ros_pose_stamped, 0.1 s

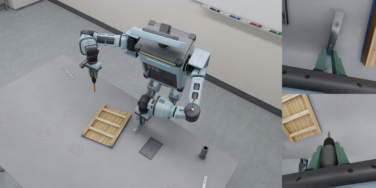R 430 -345 1047, 0 0 -100, 1 -100 0, 31. L 419 46 797, 0 0 -100, -15 -99 0, 15. Base. Camera 1486 517 2212, -65 -30 -70, -48 87 7
right_pose: {position: {x: 0.4300, y: -0.3445, z: 1.0466}, orientation: {x: -1.000, y: -0.003, z: 0.002, w: 0.002}}
right_gripper: {position: 0.0306}
left_pose: {position: {x: 0.4191, y: 0.0457, z: 0.7971}, orientation: {x: -0.997, y: 0.076, z: 0.000, w: 0.001}}
left_gripper: {position: 0.0154}
base: {forward: 0.0000, left: 0.0000, turn_left: 0.000}

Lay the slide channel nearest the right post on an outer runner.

right_pose: {position: {x: 0.4296, y: -0.3443, z: 1.0474}, orientation: {x: -1.000, y: -0.003, z: 0.001, w: 0.002}}
right_gripper: {position: 0.0000}
left_pose: {position: {x: 0.4188, y: 0.0451, z: 0.8246}, orientation: {x: -0.997, y: 0.076, z: 0.001, w: 0.001}}
left_gripper: {position: 0.0000}
base: {forward: 0.0000, left: -0.0001, turn_left: 0.000}
